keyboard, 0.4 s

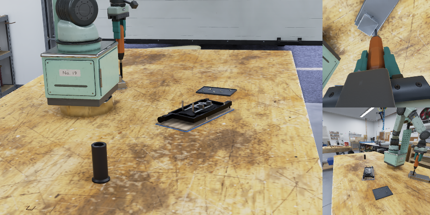R -184 342 2135, 0 100 0, 44 0 90, 32. Camera 570, -1 30 95, 100 2 0

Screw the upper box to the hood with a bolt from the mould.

> a1 s1 x32
